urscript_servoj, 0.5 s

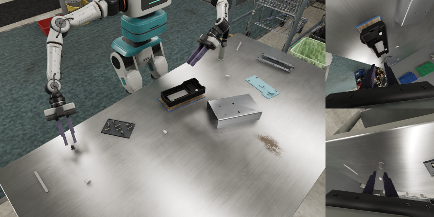R joints 75 89 -117 57 -6 18 -71, 433 -787 816, 70 -24 -67, 32 95 0, 26. L joints 81 25 -87 78 127 -52 97, 512 -79 953, -8 -80 -60, 89 -33 31, 32. Torso joints 342. Base. Camera 1236 -992 1745, -51 50 -70, 69 72 1
servoj([1.3111, 1.5553, -2.0410, 1.0000, -0.1052, 0.3226, -1.2459]) # right
rq_move(202) # right
servoj([1.4200, 0.4337, -1.5247, 1.3562, 2.2083, -0.9094, 1.7001]) # left
rq_move(192) # left
set_torso([0.342])
set_base([0.000, 0.000, 0.0000])

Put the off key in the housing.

servoj([1.1488, 1.4685, -2.0216, 0.9131, 0.2907, 0.3303, -1.5452]) # right
